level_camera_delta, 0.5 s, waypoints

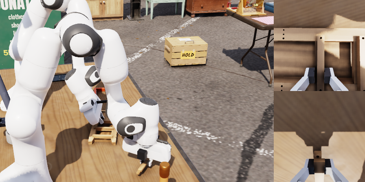R 58 904 1214, 0 100 0, 90 0 -43, 16. L -154 906 1554, 50 87 0, -1 1 -100, 15. Camera 940, 1 43 90, 100 -2 0

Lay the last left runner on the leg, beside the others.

R499486506502500505485 L500484498499499499511
